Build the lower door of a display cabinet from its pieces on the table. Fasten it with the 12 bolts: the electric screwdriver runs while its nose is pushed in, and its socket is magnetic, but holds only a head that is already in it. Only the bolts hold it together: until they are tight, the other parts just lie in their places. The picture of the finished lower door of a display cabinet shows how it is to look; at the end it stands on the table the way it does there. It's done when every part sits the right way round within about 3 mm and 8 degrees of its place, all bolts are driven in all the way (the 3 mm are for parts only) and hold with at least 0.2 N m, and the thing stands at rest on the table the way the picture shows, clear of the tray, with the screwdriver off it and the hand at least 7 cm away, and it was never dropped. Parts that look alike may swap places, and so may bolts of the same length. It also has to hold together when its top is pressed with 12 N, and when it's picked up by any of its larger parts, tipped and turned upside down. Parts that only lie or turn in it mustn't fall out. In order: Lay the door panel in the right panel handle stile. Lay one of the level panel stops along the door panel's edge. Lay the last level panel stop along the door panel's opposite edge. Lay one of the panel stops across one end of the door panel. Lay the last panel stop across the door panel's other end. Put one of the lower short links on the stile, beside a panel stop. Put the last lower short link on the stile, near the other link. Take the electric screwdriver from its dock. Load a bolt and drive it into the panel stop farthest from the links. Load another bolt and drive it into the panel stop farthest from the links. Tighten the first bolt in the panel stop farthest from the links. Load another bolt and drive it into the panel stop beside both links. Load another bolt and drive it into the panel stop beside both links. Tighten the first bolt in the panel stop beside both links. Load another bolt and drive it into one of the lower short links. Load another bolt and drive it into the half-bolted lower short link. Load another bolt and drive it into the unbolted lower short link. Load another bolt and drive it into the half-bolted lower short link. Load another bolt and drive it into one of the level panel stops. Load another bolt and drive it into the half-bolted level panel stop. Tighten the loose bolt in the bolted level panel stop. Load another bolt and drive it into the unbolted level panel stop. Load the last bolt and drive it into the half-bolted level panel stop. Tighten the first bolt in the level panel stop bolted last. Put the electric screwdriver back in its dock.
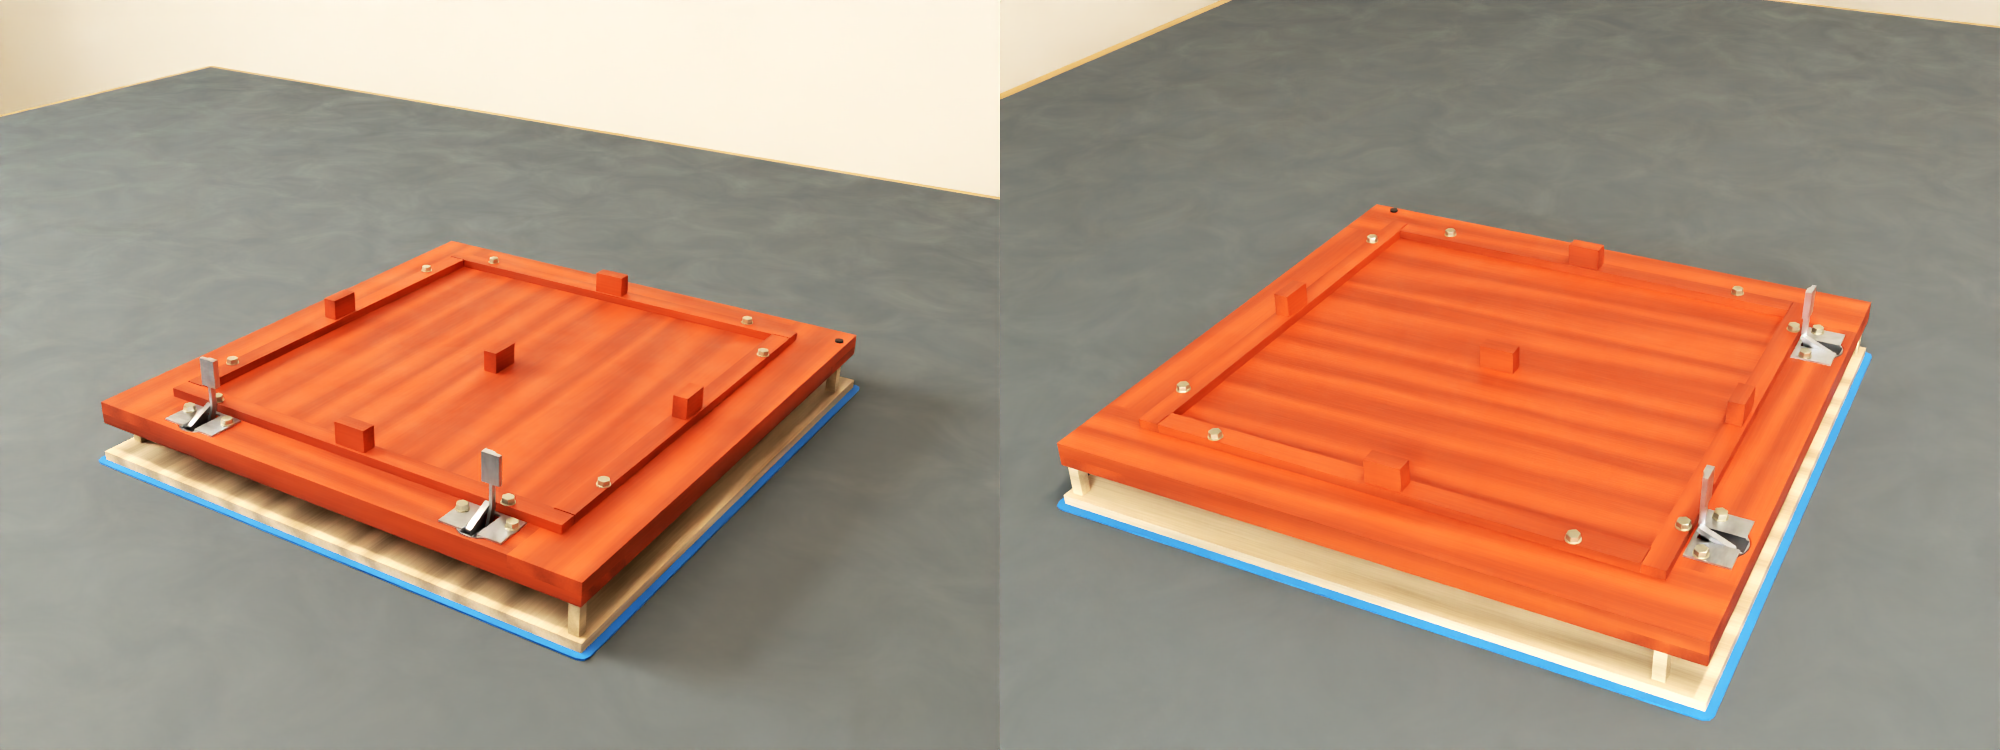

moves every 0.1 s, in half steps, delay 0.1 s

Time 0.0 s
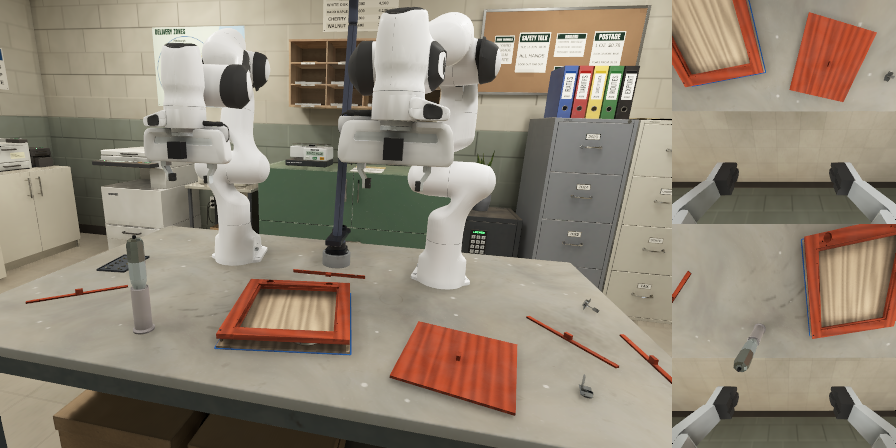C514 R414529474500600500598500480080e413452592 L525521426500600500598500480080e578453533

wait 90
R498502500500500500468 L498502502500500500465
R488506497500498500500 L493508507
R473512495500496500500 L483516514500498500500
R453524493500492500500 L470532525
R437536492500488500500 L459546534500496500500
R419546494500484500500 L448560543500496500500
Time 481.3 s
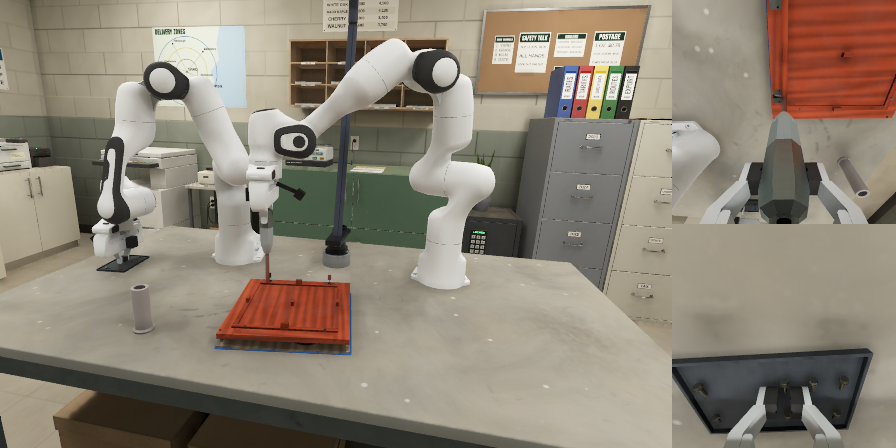C514 R316615566500600500515500599010e366467564 L451560512500600500498500400034e558458530

hold
hold
hold
hold
hold
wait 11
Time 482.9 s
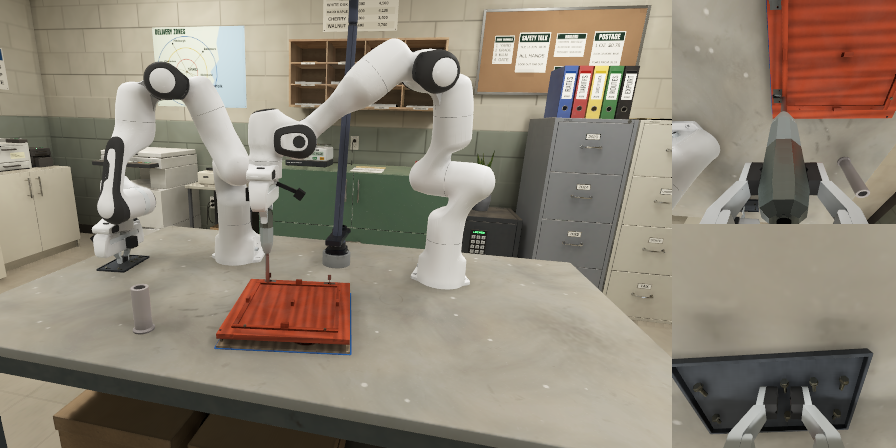C514 R316615566500600500515500599010e366467564 L451560512500600500498500400034e558458530

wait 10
R500500500500500500490 L502506502
L502502502
R500498500 L502492500
R500492500 L502482500
R502482498500502498500 L502470500
R504474496500508496500 L504456498
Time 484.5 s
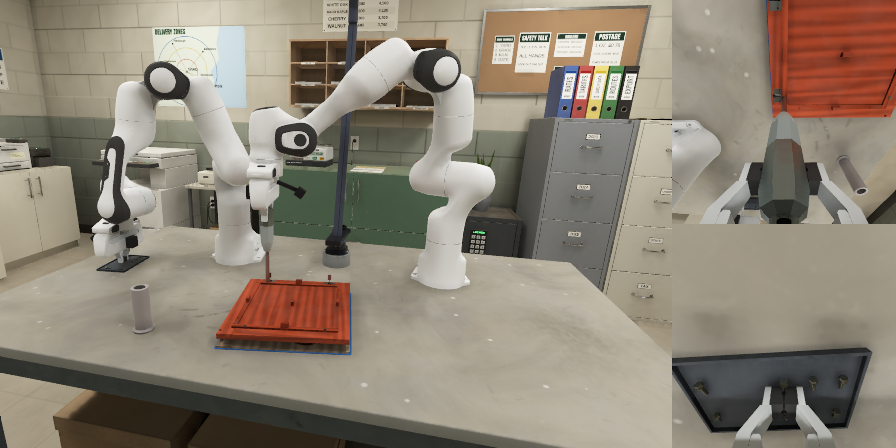C514 R316615566500600500515500599002e366466564 L452559512499600500498500400034e559457532

R511466489499518492500 L513450493
R520460480499528486500 L529450487
R527456469500538480500 L548450481
R532456463501548474500 L568454477
R538456458503554472500 L586464477
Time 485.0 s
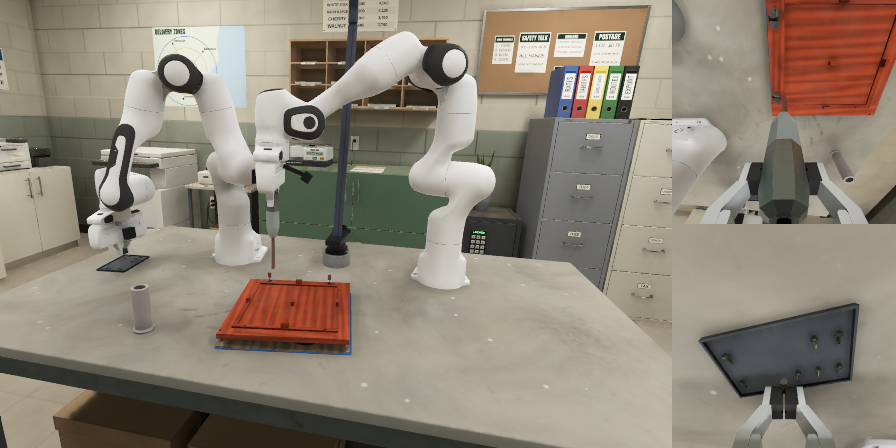C514 R320606561510600498535498594002e377460565 L458547509499600500497500400034e566454541

R540458456505556469500 L597476482
R540460454509554469500 L600490492
R542460454511554467500 L599504502
R541462452513552467500 L593518509
R539464452515552466500 L582530514
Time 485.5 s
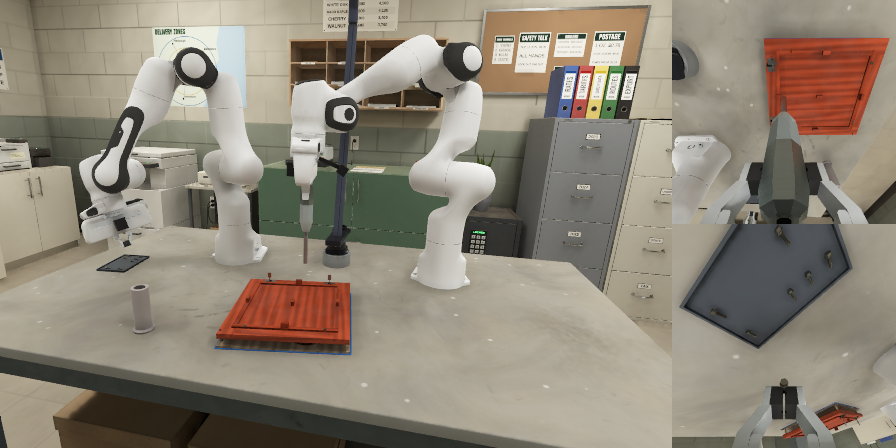C514 R331595550534594494574477564002e386455571 L482542506498600500498500400034e581453564

R541466452519550466500 L562536514
R541466450521550466500 L541540512e512506523
R543466449525548465500 L523536508
R543468449527546465500 L509530505
R543468447529544465500 L502522502
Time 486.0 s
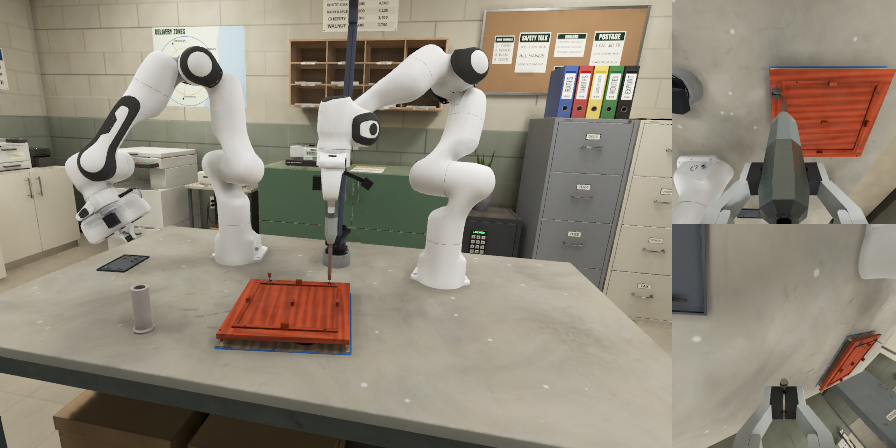C514 R342586537557581489582445517002e388455571 L497552509499600500498500400034e588455572

R543470449530542463500 L500514500
R541470450532540463500 L500506500
R541472450534538462500
R543472447536536462500 L500500500
R543472447536534462500
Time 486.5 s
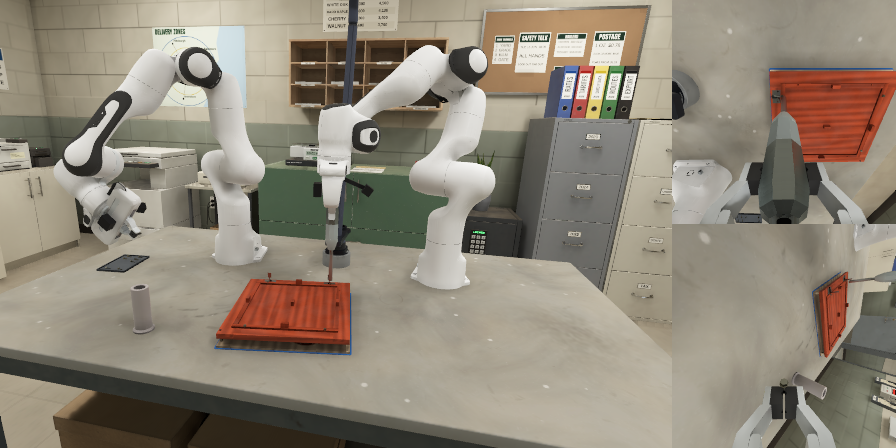C514 R353578524576564486557424468002e387456567 L497556510499600500498500400034e587454571

R543474447538530462500 L500498500
R543476447540528462500
R543476447544526461500
R541474448544524461500
R543476447544520459500
